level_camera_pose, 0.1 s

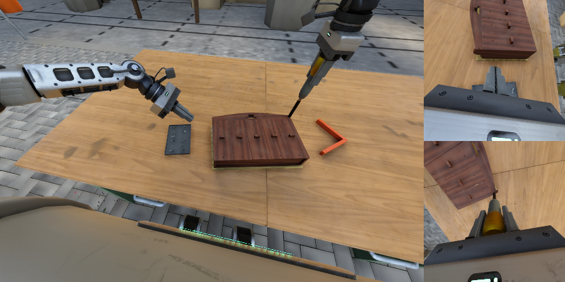R 307 236 404, 0 100 0, 15 0 99, 34. L -80 365 361, 72 68 -15, -20 0 -98, 2. Base. Head 11 55. Camera 1227, 0 82 58, 100 0 0
R577559351500600500515500599034 L480591340572568485480500402002 B500500500 E500500

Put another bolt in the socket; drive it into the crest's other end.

R577557351500600500515500599025 L480591340572568485480500402000
